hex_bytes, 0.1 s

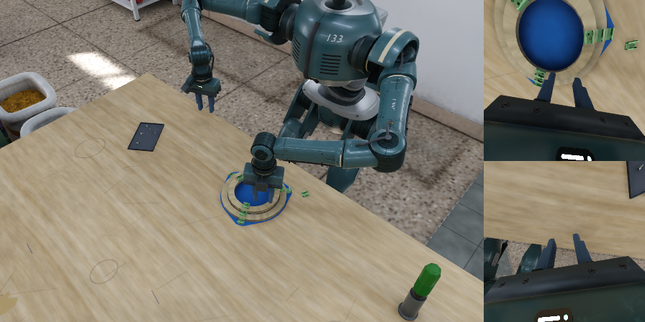R -156 887 1137, 0 100 0, -93 0 37, 33. L 35 932 756, -1 100 -1, 98 1 -19, 34. Base. Camera 1759, -2 72 70, 100 3 0

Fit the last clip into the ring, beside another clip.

800800800800800800B108869068007FE801726AFB800800800
